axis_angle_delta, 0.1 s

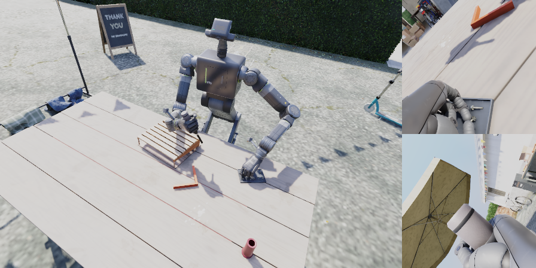R 492 85 325, -42 75 52, 90 41 14, 0, tips 36 64 103, 20 35 72, 5 34 73, -9 29 69, -21 28 68. L 464 380 -3, 5 -2 -100, -91 40 -6, 0, tips 18 -41 104, 20 -54 106, 7 -45 63, -10 -43 56, -22 -42 51. Base. Camera 1292 431 948, -70 -29 -65, -42 90 5

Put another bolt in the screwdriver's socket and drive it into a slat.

right position: 0.0 0.0 0.1; rotation: -0.89 -0.46 -0.01 0.3; thumb: -0.3 1.0 -0.6; index: 0.3 1.0 -1.8; middle: 0.0 0.7 -2.0; ring: -0.1 1.4 -1.8; little: -0.1 1.2 -1.9
left position: -0.1 -0.1 0.4; rotation: 0.47 0.85 -0.26 0.3; thumb: 0.0 -0.4 -0.1; index: 0.0 0.3 -0.1; middle: 0.0 0.0 0.0; ring: 0.0 0.0 0.0; little: 0.1 0.1 0.1
base: 0.0 0.0 0.0
